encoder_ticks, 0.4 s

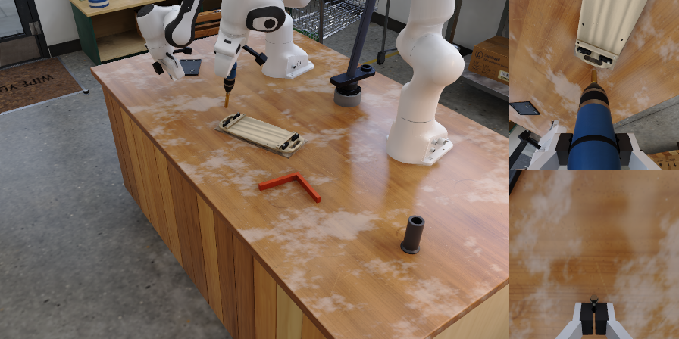R joints 27 23 -34 135 17 41 -21, 506 -437 70, -25 -1 -97, -2 100 0, 2. L joints 21 7 22 126 20 38 -23, 470 -50 251, -3 -31 -95, 77 60 -22, 36. Camera 1173 1180 917, -43 -67 -60, -84 55 -2
2358,2315,1659,3588,2237,2514,1804,2,2287,2129,2296,3483,2278,2479,1791,36

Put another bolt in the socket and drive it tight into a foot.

2334,2377,1689,3453,2384,2735,2080,0,2379,2271,2233,3173,2050,2707,2254,0
